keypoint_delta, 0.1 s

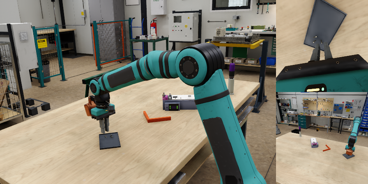R -188 555 1173, 0 100 0, -69 0 -72, 14. Base. Camera 1361, -1 30 95, 100 5 0

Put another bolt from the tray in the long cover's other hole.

R500514500497499496502499503 B500500500
